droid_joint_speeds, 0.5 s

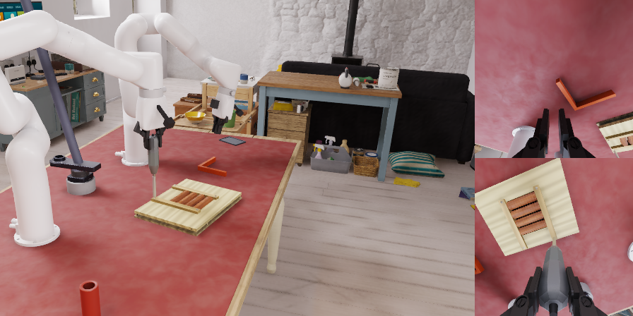R joints 26 -19 21 133 8 65 74, 309 -43 241, 0 1 -100, -53 -85 -1, 33. L joints -29 -6 3 136 6 65 16, 378 468 149, -18 -18 -97, 72 -69 0, 13. Camera 899 -1329 713, -22 91 -35, 97 25 4

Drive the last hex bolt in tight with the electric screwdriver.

[0.00, 0.00, 0.00, 0.01, 0.00, -0.01, 0.00, 0.78, 0.00, 0.00, 0.00, 0.00, 0.00, 0.00, 0.00, 0.85]
